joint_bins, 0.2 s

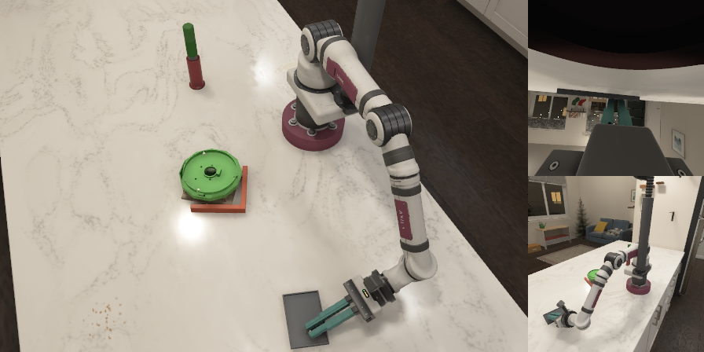R joints -87 80 60 -102 82 -66, 255 508 19, 92 2 -39, -3 100 0, 6. Camera 464 763 943, -23 -56 -80, -92 39 -1

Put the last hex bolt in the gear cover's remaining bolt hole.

133 111 148 135 120 132 17
